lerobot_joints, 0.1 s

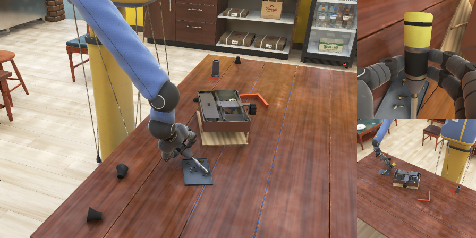R joints 53 73 -98 69 -48 48 28, 521 -654 63, -2 70 -71, 52 62 59, 31, tips 0 -28 177, 15 26 178, -15 26 178. Torso joints 927. Base. Camera 869 -1639 757, -30 82 -48, 94 35 1
{"j1.pos": 53.0, "j2.pos": 72.9, "j3.pos": -98.3, "j4.pos": 69.3, "j5.pos": -47.9, "j6.pos": 48.2, "j7.pos": 28.4, "grip.pos": 20, "thumb_x.pos": 0.0, "thumb_y.pos": -27.5, "thumb_z.pos": 176.6, "index_x.pos": 15.2, "index_y.pos": 25.5, "index_z.pos": 177.5, "middle_x.pos": -15.2, "middle_y.pos": 25.9, "middle_z.pos": 177.8, "t1.pos": 927.1, "forward.pos": 0.0, "left.pos": 0.0, "turn_left.pos": 0.0}

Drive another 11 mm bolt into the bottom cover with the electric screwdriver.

{"j1.pos": 48.4, "j2.pos": 75.2, "j3.pos": -93.4, "j4.pos": 73.2, "j5.pos": -41.6, "j6.pos": 45.9, "j7.pos": 37.5, "grip.pos": 11, "thumb_x.pos": 0.0, "thumb_y.pos": -6.0, "thumb_z.pos": 169.2, "index_x.pos": 15.2, "index_y.pos": 10.5, "index_z.pos": 172.5, "middle_x.pos": -15.2, "middle_y.pos": 9.9, "middle_z.pos": 172.9, "t1.pos": 927.2, "forward.pos": 0.0, "left.pos": 0.0, "turn_left.pos": 0.0}
